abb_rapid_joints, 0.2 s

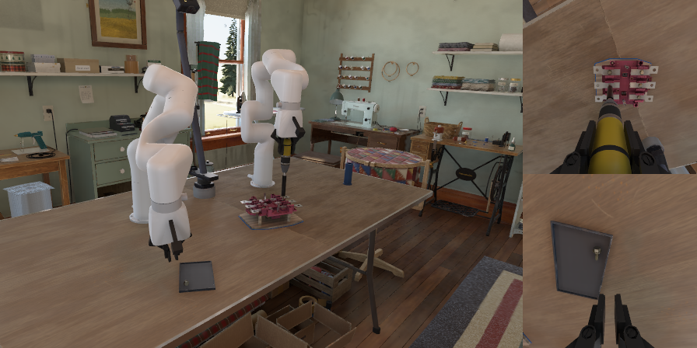R joints 24 31 -53 113 32 64 -23, 501 -505 848, -14 15 -98, -39 -92 -9, 12. L joints 21 -5 14 112 2 76 12, 417 69 1047, -5 2 -100, -38 -92 0, 36. Camera 1310 -1024 1345, -66 70 -28, 72 69 3
T_ROB_R: MoveAbsJ [23.6,30.6,-52.9,112.9,31.6,63.7,-23.4], vmax, fine, tool0;
T_ROB_R: g_MoveTo 12.0;
T_ROB_L: MoveAbsJ [21.1,-4.8,14.0,111.7,2.1,75.9,12.0], vmax, fine, tool0;
T_ROB_L: g_MoveTo 35.7;

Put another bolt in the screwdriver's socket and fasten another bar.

T_ROB_R: MoveAbsJ [25.1,36.2,-51.2,109.6,34.3,60.7,-13.6], vmax, fine, tool0;
T_ROB_L: MoveAbsJ [21.1,-4.8,14.0,111.5,2.1,76.1,12.0], vmax, fine, tool0;
T_ROB_L: g_MoveTo 20.2;
